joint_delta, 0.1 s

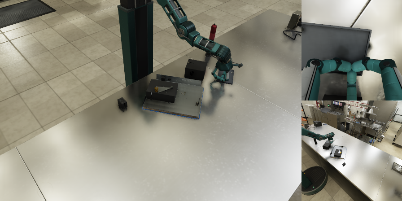R joints -2 42 48 40 -93 87, 589 87 3, 0 0 -100, 11 -99 0, 2, tips 0 -10 136, 8 5 136, -8 5 136. Torso joints 621. Base. Camera 1154 -1002 932, -54 48 -69, 67 74 0

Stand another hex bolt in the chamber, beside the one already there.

R497504492500505499501t500500500i500501500m500500500 B500500500
